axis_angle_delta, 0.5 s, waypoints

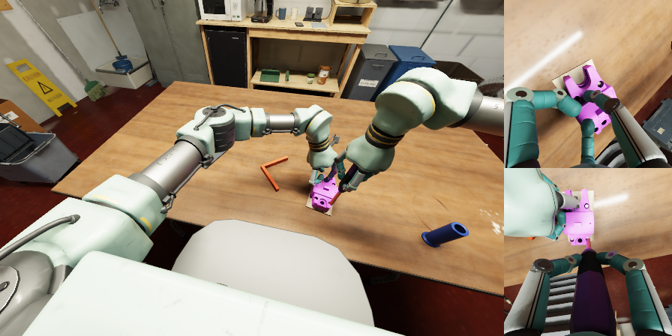R 417 -186 179, 0 0 -100, -70 -72 0, 23, tips 0 -18 146, 19 11 146, -17 9 145. L 506 -171 60, -11 -42 -90, -7 -90 43, 9, tips 0 0 147, 16 -9 108, -16 -10 108. Base. Camera 99 15 564, 61 14 -78, 22 -98 0

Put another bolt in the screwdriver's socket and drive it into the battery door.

right position: 0.6 0.5 0.4; rotation: 0.61 0.71 -0.34 0.4; gripper: 0.8; thumb: 0.0 0.4 -0.1; index: -0.6 -0.4 -0.3; middle: 0.5 -0.2 -0.2
left position: 0.0 0.1 -0.7; rotation: 0.40 -0.38 -0.83 0.6; gripper: 0.9; thumb: 0.0 0.1 0.1; index: 0.0 0.0 0.1; middle: 0.0 0.0 0.0
base: 0.0 0.0 0.0
